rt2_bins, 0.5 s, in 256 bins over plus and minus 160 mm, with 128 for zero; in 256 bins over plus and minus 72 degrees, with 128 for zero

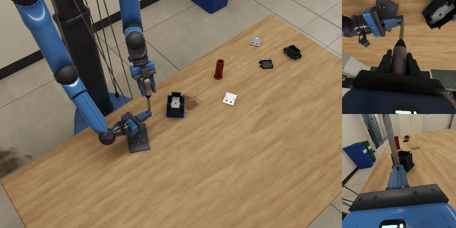R 470 11 93, 0 99 -12, 100 0 0, 3. L 476 18 258, 45 -12 -88, 26 96 0, 39. Base. Camera 1246 -477 1359, -45 37 -81, 63 77 -1

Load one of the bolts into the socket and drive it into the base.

0 128 128 128 128 128 128 255 128 127 126 128 128 128 252 128 128 128
